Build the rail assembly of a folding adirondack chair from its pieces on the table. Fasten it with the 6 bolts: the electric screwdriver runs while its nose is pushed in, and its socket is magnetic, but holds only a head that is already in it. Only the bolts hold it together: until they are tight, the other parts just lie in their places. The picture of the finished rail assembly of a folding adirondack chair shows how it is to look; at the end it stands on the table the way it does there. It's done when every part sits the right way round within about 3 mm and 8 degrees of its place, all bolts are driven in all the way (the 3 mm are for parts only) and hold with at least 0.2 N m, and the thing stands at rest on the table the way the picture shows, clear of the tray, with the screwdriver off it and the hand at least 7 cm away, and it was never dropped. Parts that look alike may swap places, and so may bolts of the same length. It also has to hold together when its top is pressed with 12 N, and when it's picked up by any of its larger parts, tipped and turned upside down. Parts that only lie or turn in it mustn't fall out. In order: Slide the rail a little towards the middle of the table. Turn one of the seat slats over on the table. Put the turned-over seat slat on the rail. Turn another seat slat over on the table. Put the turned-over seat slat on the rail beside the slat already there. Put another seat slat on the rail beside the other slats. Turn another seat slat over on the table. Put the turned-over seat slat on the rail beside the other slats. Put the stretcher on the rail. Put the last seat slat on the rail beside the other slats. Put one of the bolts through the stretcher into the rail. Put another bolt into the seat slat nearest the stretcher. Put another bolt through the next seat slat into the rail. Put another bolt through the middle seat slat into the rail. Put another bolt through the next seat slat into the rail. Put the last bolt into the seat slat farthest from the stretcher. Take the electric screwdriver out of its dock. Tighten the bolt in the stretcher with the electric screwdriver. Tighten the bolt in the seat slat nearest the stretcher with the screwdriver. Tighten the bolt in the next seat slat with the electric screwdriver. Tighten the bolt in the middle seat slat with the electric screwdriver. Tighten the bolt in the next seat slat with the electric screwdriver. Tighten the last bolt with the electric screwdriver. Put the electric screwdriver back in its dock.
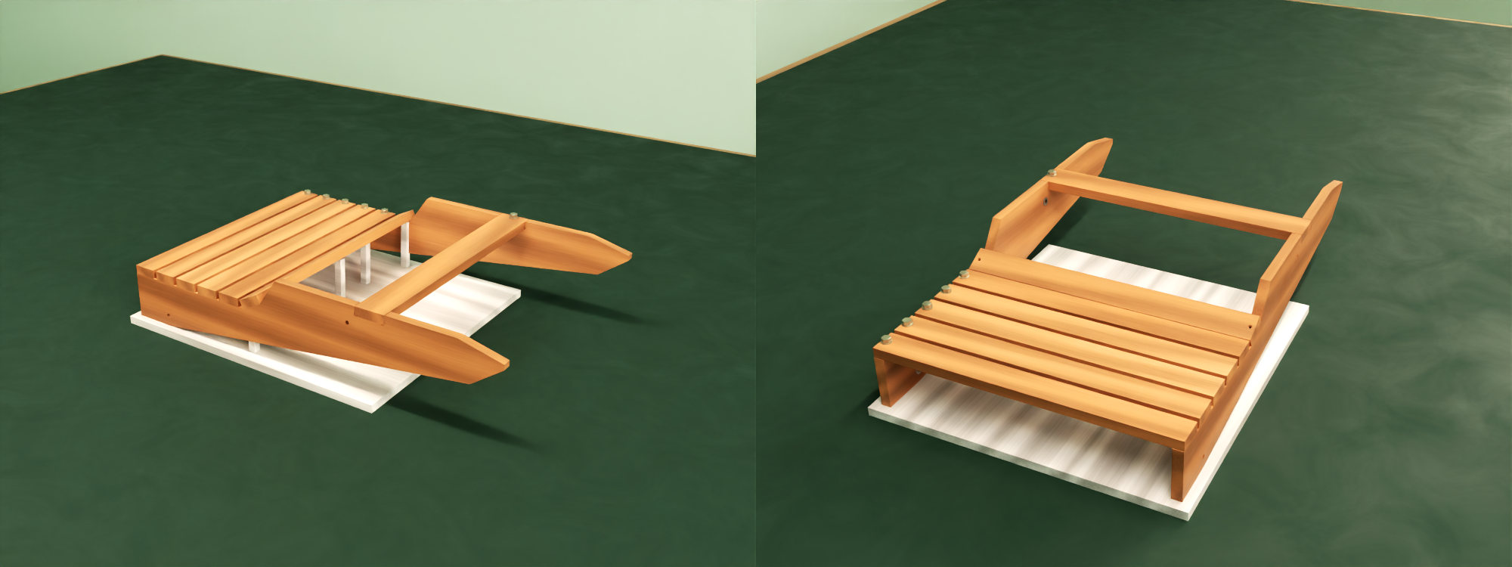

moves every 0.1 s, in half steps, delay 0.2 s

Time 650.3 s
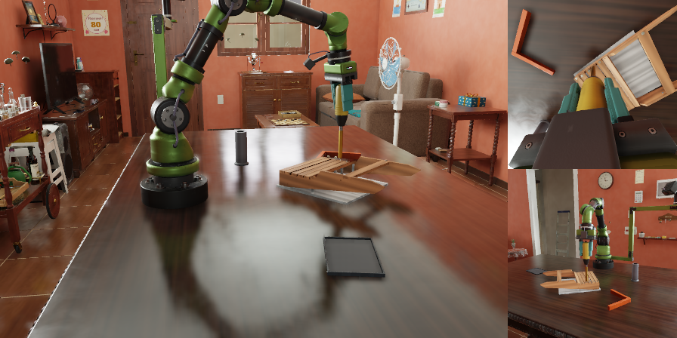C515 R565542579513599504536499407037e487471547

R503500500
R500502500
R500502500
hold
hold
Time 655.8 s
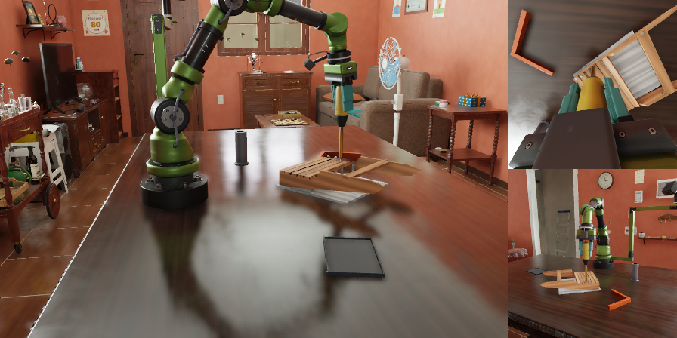C515 R565543579513599504536499407037e487471547

R501502501
hold
R500502500
hold
hold
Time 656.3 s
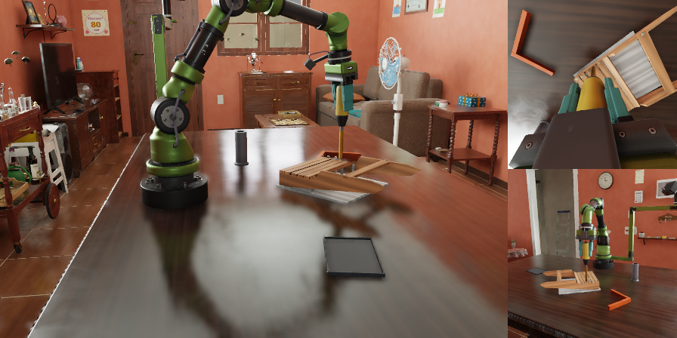C515 R565543580513599504536499407037e487471548

hold
hold
hold
hold
hold
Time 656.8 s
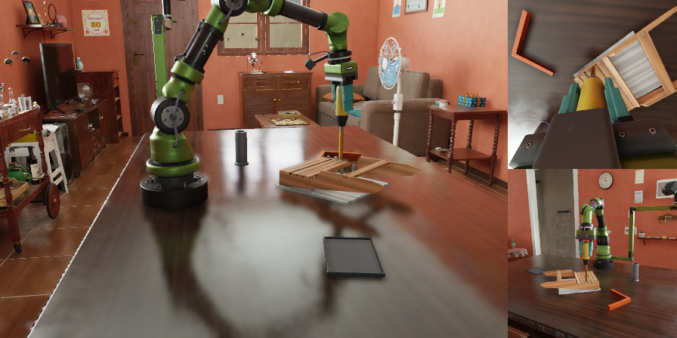C515 R565543580513599504536499407037e487471547

R500500500
R500496500
R503492500
R506486500
R508482500
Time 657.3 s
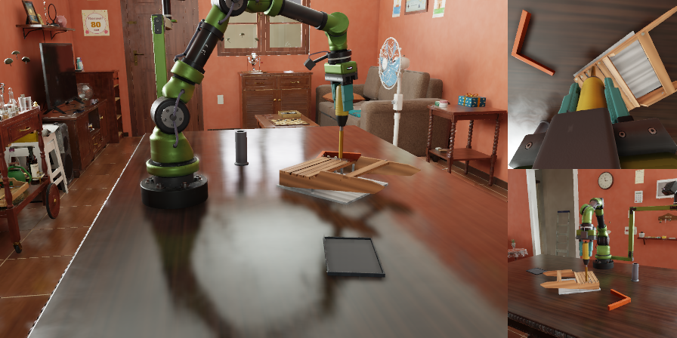C515 R565542580513599504536499407037e487471547

R510484502
R510488502
R507494502
hold
hold
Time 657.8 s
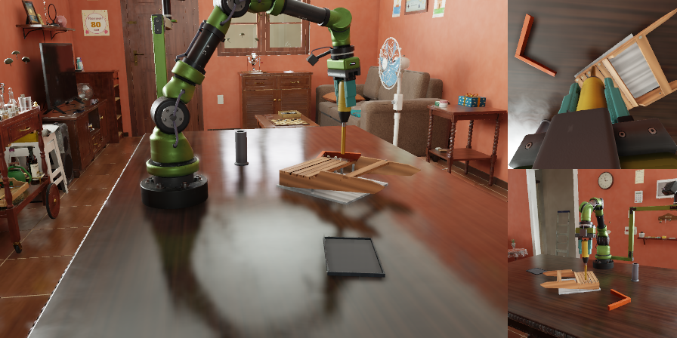C515 R567539580513599504536499407037e488472548

hold
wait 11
R496500498
R493504498
R490508498
R490510498
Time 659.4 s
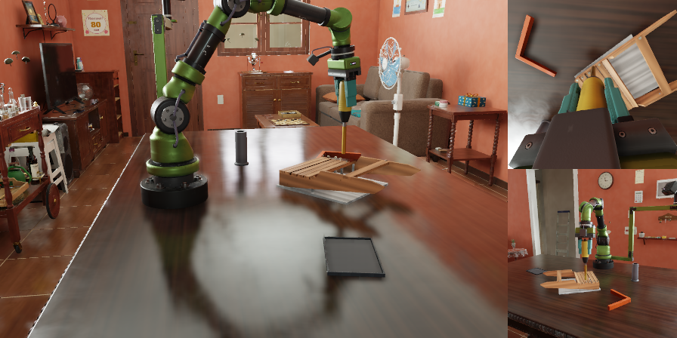C515 R567540580513599504536499407037e488472548

R494508500
R499506501
hold
R499502499
hold
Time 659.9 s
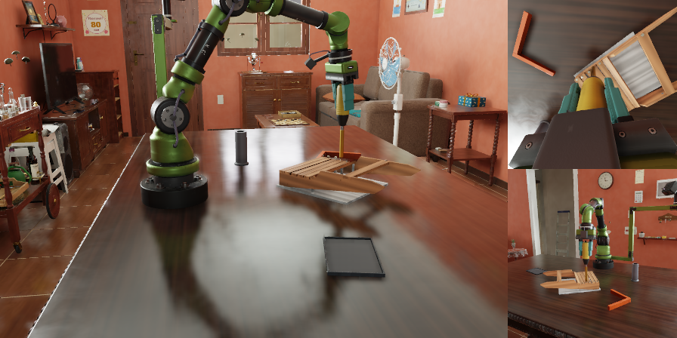C515 R565542580513599504536499407037e487471548

hold
R500498500
hold
hold
hold
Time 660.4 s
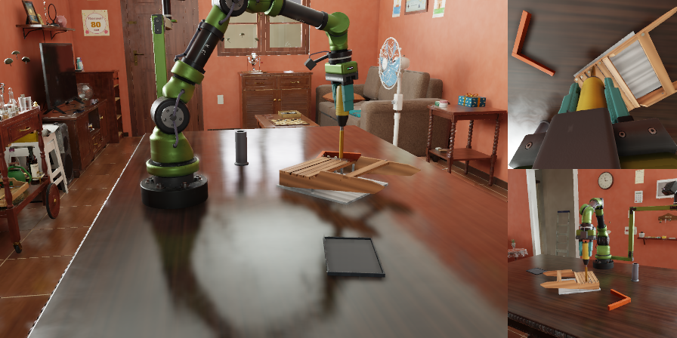C515 R565542580513599504536499407037e487471547

hold
R497500500
R496500498
R496500498
hold
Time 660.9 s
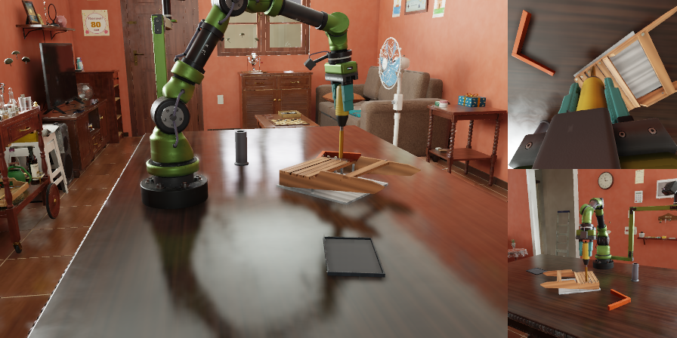C515 R565542579513599504536499407037e487471547

hold
R499500499
hold
hold
hold
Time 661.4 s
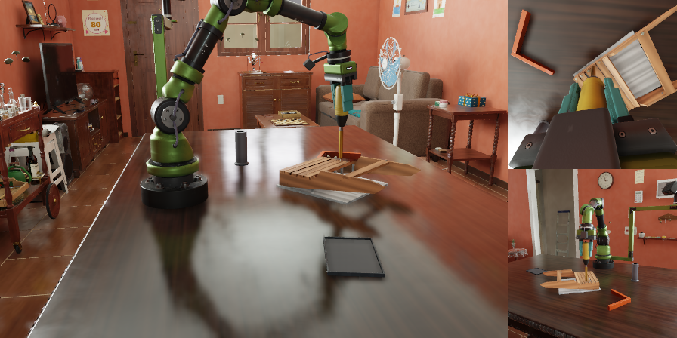C515 R565543579514599504536499407037e486471547

hold
R497500500
R496500498
hold
hold
